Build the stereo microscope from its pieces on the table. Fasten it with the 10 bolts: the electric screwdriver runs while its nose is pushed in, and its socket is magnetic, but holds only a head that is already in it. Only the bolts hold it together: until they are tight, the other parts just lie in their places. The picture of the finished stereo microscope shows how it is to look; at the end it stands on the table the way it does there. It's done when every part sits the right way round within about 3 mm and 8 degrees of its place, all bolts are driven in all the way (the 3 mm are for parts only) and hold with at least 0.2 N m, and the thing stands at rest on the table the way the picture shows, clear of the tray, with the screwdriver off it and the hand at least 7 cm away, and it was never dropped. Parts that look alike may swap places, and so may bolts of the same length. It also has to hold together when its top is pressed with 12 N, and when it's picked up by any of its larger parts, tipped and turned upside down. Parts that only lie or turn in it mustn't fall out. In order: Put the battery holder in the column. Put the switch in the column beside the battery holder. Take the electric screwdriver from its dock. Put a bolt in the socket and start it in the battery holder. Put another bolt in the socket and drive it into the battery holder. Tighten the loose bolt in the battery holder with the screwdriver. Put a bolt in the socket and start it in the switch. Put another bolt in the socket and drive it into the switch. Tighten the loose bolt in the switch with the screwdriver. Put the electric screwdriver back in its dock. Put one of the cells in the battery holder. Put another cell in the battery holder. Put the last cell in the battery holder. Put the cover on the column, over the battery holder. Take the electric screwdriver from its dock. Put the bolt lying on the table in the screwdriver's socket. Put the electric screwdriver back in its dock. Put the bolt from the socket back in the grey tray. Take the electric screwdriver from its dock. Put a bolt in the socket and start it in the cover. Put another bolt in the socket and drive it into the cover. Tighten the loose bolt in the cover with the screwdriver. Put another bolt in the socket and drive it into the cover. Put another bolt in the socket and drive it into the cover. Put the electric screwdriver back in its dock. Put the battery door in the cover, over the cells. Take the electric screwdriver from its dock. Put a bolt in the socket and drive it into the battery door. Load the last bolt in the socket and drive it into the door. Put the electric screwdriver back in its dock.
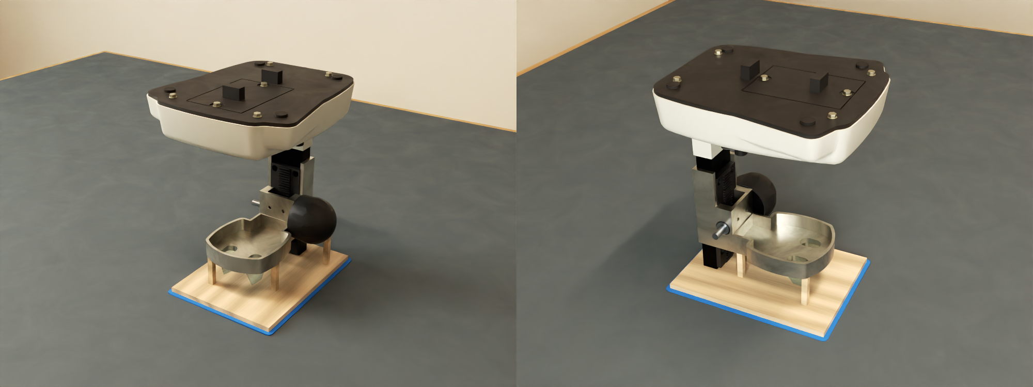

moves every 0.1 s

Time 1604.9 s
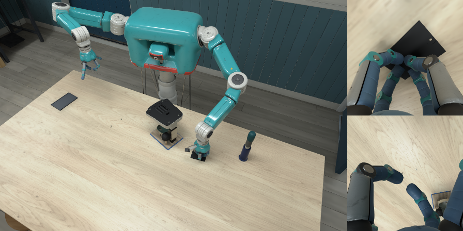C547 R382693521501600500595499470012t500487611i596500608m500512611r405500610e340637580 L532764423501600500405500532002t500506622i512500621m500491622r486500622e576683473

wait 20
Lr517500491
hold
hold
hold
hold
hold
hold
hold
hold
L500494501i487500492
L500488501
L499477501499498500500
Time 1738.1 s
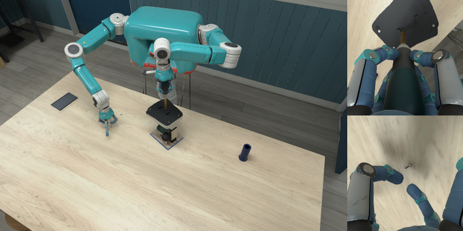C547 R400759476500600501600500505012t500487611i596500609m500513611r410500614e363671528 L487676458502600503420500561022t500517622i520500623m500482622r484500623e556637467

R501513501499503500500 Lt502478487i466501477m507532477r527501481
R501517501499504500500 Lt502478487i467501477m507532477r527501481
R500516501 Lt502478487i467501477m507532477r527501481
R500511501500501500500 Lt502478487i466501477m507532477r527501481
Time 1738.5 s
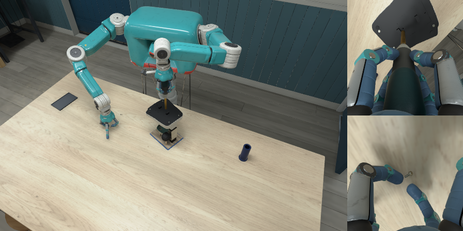C547 R400765476500600500600500501012t500487611i596500609m500513611r410500614e365676527 L487676458502600503420500561022t500517622i520500623m500482622r484500623e556637467

R501507501 Lt502478487i466501477m507532477r527501481
R500504501 Lt502478487i466501477m507532477r527501481
R500502501r496500496 Lt502478487i467501477m507532477r527501481
Rr495500496 Lt502478487i467501477m507532477r527501481
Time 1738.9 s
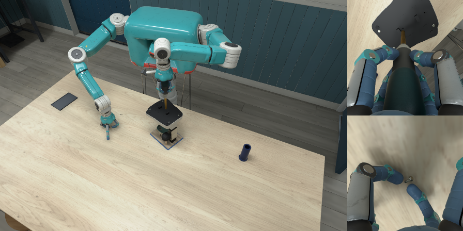C547 R400768476500600500600500500012t500487611i596500609m500513611r409500613e366677527 L487676458502600503420500561022t500517622i520500623m500482622r484500623e556637467

Rr495500496 Lt502478487i466501477m507532477r527501481
Rm500500501r495500495 Lt502478487i466501477m507532477r527501481
Rt500500501r496500496 Lt502478487i466501477m507532477r527501481
Lt502478487i467501477m507532477r527501481
Lt502478487i467501477m507532477r527501481
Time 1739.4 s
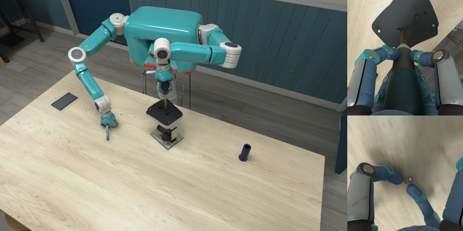C547 R400768476500600500600500500012t500487611i596500609m500513611r406500610e366677527 L487676458502600503420500561022t500517622i520500623m500482622r484500623e556637467

Lt502478487i466501477m507532477r527501481
Lt502478487i466501477m507532477r527501481
Lt502478487i466501477m507532477r527501481
Rm500500501 Lt502478487i467501477m507532477r527501481
Rt500499501 Lt502478487i467501477m507532477r527501481
Rm500500502 Lt502478487i466501477m507532477r527501481
Lt502478487i466501477m507532477r527501481
Lt502478487i466501477m507532477r527501481
Rt500500501 Lt502478487i467501477m507532477r527501481
Rm500501501 Lt502478487i467501477m507532477r527501481
Lt502478487i466501477m507532477r527501481
Rt500500501m500502501 Lt502478487i466501477m507532477r527501481
Lt502478487i466501477m507532477r527501481
Lt502478487i467501477m507532477r527501481
R500499501 Lt502478487i467501477m507532477r527501481
R501498501 Lt502478487i466501477m507532477r527501481
R501499502t500499501 Lt502478487i466501477m507532477r527501481
Lt502478487i466501477m507532477r527501481
R501500503 Lt502478487i467501477m507532477r527501481
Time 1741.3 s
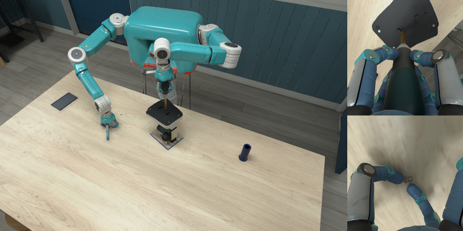C547 R400768476500600500600500500012t500487611i596500609m500513611r406500610e366677527 L487676458502600503420500561022t500517622i520500623m500482622r484500623e556637467

R501501503t500499501 Lt502478487i467501477m507532477r527501481
Lt502478487i466501477m507532477r527501481
Lt502478487i466501477m507532477r527501481
Lt502478487i466501477m507532477r527501481
Lt502478487i467501477m507532477r527501481
Lt502478487i467501477m507532477r527501481
Lt502478487i466501477m507532477r527501481
Lt502478487i466501477m507532477r527501481
Rm500501501 Lt502478487i466501477m507532477r527501481
Lt502478487i467501477m507532477r527501481
Lt502478487i467501477m507532477r527501481
Lt502478487i466501477m507532477r527501481
Lt502478487i466501477m507532477r527501481
Lt502478487i466501477m507532477r527501481
Lt502478487i467501477m507532477r527501481
Rt500499500 Lt502478487i467501477m507532477r527501481
Lt502478487i467501477m507532477r527501481
Lt502478487i466501477m507532477r527501481
Lt502478487i466501477m507532477r527501481
Rt500499501 Lt502478487i466501477m507532477r527501481
Lt502478487i467501477m507532477r527501481
Lt502478487i467501478m507532477r527501481
R500499502 Lt502478487i467501477m507532477r527501481
R500498502 Lt502478487i466501477m507532477r527501481
Rt500500501 Lt502478487i466501477m507532477r527501481
Lt502478487i467501477m507532477r527501481
R501499501m500501501 Lt502478487i467501478m507532477r527501481
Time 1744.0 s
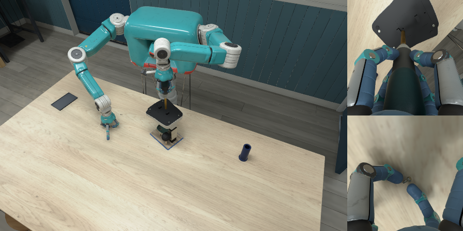C547 R401768476500600500600500500013t500487612i596500609m500513611r406500610e366677527 L487676458502600503420500561022t500517622i520500623m500482622r484500623e556637467

R501500501 Lt502478487i467501477m507532477r527501481
Lt502478487i466501477m507532477r527501481
Lt502478487i466501477m507532477r527501481
Lt502478487i467501477m507532477r527501481
Lt502478487i467501478m507532477r527501481
Lt502478487i467501477m507532477r527501481
Lt502478487i466501477m507532477r527501481
Rt500501500 Lt502478487i466501477m507532477r527501481
Lt502478487i467501477m507532477r527501481
Rm500501500 Lt502478487i467501478m507532477r527501481
Lt502478487i467501477m507532477r527501481
R500500501 Lt502478487i466501477m507532477r527501481
Lt502478487i466501477m507532477r527501481
Lt502478487i467501477m507532477r527501481
Rt500499500 Lt502478487i467501478m507532477r527501481
Rm500500501 Lt502478487i467501477m507532477r527501481
Lt502478487i466501477m507532477r527501481
Lt502478487i466501477m508532477r527501481
Lt502478487i467501477m508532477r527501481
Lt502478487i467501478m508532477r527501481
R500500501 Lt502478487i467501477m508532477r527501481
Lt502478487i466501477m508532477r527501481
R500498500m500501501 Lt502478487i466501477m508532477r527501481
Lt502478487i467501477m508532477r527501481
R500500500 Lt502478487i467501478m508532477r527501481
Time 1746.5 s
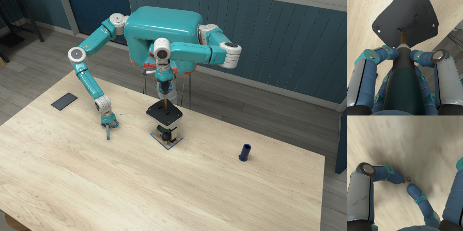C547 R401768476500600500600500500012t500487611i596500609m500513611r406500610e366677527 L487676458502600503420500561022t500517622i520500623m500482622r484500623e556637467

R500501501 Lt502478487i467501478m508532477r527501481
Lt502478487i466501477m508532477r527501481
Lt502478487i466501477m508532477r527501481
Lt502478487i466501477m508532477r527501481
Lt502478487i467501478m508532477r527501481
Rt500500501 Lt502478487i467501478m508532477r527501481
Lt502478487i467501477m508532477r527501481
Rm500502502 Lt502478487i466501477m508532477r527501481
Lt502478487i466501477m508532477r527501481
Rt500500501 Lt502478487i467501478m508532477r527501481
Lt502478487i467501478m508532477r527501481
Lt502478487i467501477m508532477r527501481
Lt502478487i466501477m508532477r527501481
Lt502478487i466501477m508532477r527501481
Lt502478487i467501478m508532477r527501481
Lt502478487i467501478m508532477r527501481
Lt502478487i467501477m508532477r527501481
Lt502478487i466501477m508532477r527501481
Lt502478487i466501477m508532477r527501481
Lt502478487i467501478m508532477r527501481
Lt502478487i467501478m508532477r527501481
Lt502478487i467501477m508532477r527501481
Lt502478487i466501477m508532477r527501481
Lt502478487i466501477m508532477r527501481
Lt502478487i467501478m508532477r527501481
Lt502478487i467501478m508532477r527501481
Lt502478487i467501477m508532477r527501481
Lt502478487i466501477m508532477r527501481
Lt502478487i466501477m508532477r527501481
Lt502478487i467501478m508532477r527501481
Lt502478487i467501478m508532477r527501481
Lt502478487i467501478m508532477r527501481
Rt500499501 Lt502478487i466501477m508532477r527501481
Lt502478487i466501477m508532477r527501481
Rt500505501m500495501r498500498 Lt502478487i467501478m508532477r527501481
